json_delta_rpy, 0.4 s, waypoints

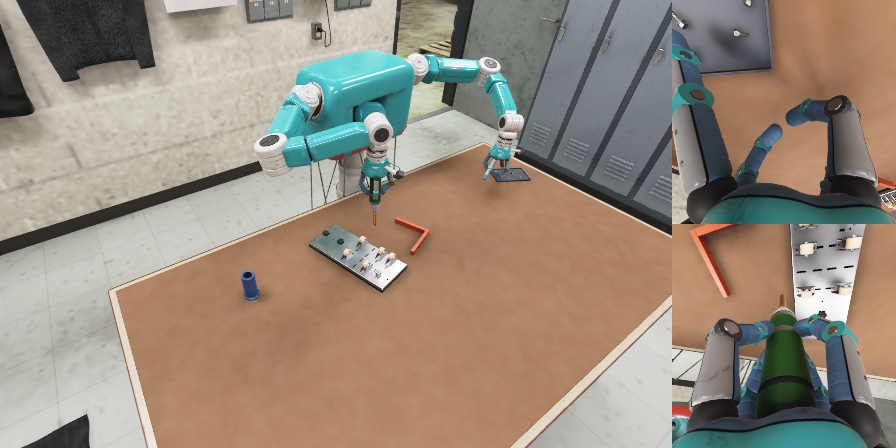R 408 -267 224, -2 5 -100, -66 -75 -3, 27, tips 0 -21 121, 22 0 122, 0 19 123, -19 0 122. L 447 380 48, 3 -15 -99, 99 15 1, 10, tips 0 12 111, 95 0 110, 0 -12 111, -90 0 114. Base. Camera 1071 -954 895, -60 48 -65, 63 78 0

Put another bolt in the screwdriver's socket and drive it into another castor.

{"right": {"position": {"x": -6.2, "y": -19.1, "z": -6.4}, "rotation": {"roll": -4.4, "pitch": -1.0, "yaw": 5.9}, "grip": 0.10, "thumb": {"thumb_x": 0.0, "thumb_y": 30.9, "thumb_z": -21.0}, "index": {"index_x": -43.0, "index_y": -2.0, "index_z": -38.0}, "middle": {"middle_x": 1.0, "middle_y": -43.0, "middle_z": -37.0}, "ring": {"ring_x": 41.1, "ring_y": -2.0, "ring_z": -36.0}}, "left": {"position": {"x": 10.2, "y": 56.4, "z": -8.4}, "rotation": {"roll": 7.0, "pitch": 2.7, "yaw": 42.0}, "thumb": {"thumb_x": 0.0, "thumb_y": 0.0, "thumb_z": -0.2}, "index": {"index_x": 1.4, "index_y": 0.0, "index_z": -1.4}, "middle": {"middle_x": 0.0, "middle_y": 0.1, "middle_z": -0.3}, "ring": {"ring_x": -3.5, "ring_y": 0.0, "ring_z": -3.3}}}
